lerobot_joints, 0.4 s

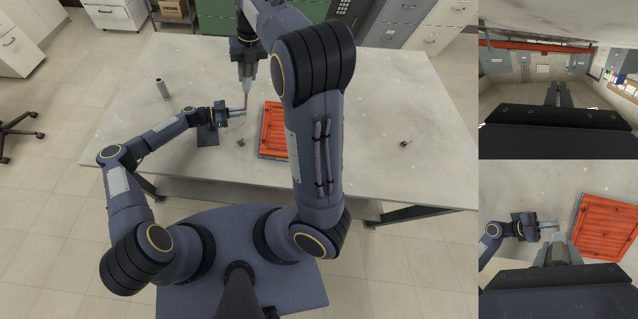R joints -39 45 -43 61 9 84 5, 560 -121 266, 0 0 -100, -2 -100 0, 34. L joints 28 96 64 70 0 44 73, 560 -111 94, -2 -100 0, 100 -2 0, 7. Torso joints 456. Base. Camera 37 -10 689, 45 -7 -89, -16 -99 0
{"right_j1.pos": -38.7, "right_j2.pos": 45.2, "right_j3.pos": -42.8, "right_j4.pos": 61.3, "right_j5.pos": 8.9, "right_j6.pos": 84.4, "right_j7.pos": 4.9, "right_grip.pos": 31, "left_j1.pos": 28.1, "left_j2.pos": 95.9, "left_j3.pos": 64.3, "left_j4.pos": 70.5, "left_j5.pos": 0.5, "left_j6.pos": 44.3, "left_j7.pos": 73.0, "left_grip.pos": 6, "t1.pos": 455.7, "forward.pos": 0.0, "left.pos": 0.0, "turn_left.pos": 0.0}

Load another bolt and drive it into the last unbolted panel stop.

{"right_j1.pos": -38.7, "right_j2.pos": 45.1, "right_j3.pos": -42.9, "right_j4.pos": 61.0, "right_j5.pos": 8.8, "right_j6.pos": 84.7, "right_j7.pos": 4.9, "right_grip.pos": 1, "left_j1.pos": 28.1, "left_j2.pos": 95.9, "left_j3.pos": 64.3, "left_j4.pos": 70.4, "left_j5.pos": 0.5, "left_j6.pos": 44.3, "left_j7.pos": 73.0, "left_grip.pos": 3, "t1.pos": 455.9, "forward.pos": -0.1, "left.pos": 0.0, "turn_left.pos": 0.0}
